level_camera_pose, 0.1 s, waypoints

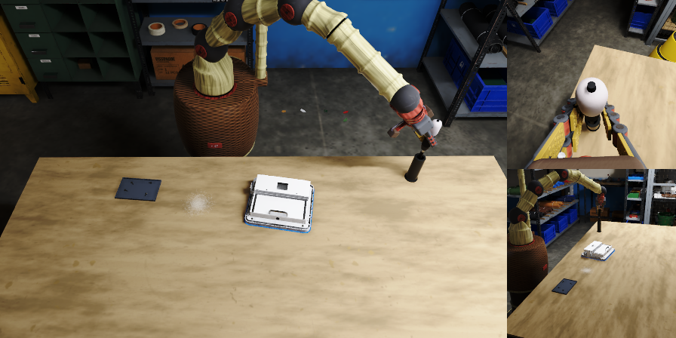R 593 930 959, 58 79 22, 36 0 -93, 29. Base. Camera 1893, 0 75 66, 100 0 0
R648732490558579522536500407029 B500500500

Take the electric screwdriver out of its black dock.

R648723490558579522536500407000 B500499500
